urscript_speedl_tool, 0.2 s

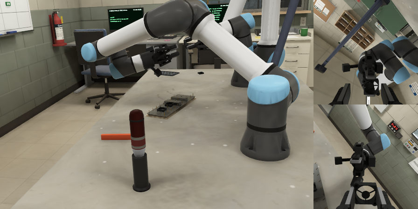R 146 178 1443, -95 29 -7, -26 -69 68, 32. L 67 210 1413, 96 -26 8, 13 69 71, 48. Camera 463, -2 31 95, 100 5 0

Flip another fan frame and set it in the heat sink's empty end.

speedl(in_tool([0.039, -0.076, -0.028, -0.08, 0.08, 0.03]), a=5) # right
rq_move(165) # right
speedl(in_tool([0.000, 0.000, 0.000, 0.00, 0.00, 0.00]), a=5) # left
rq_move(112) # left
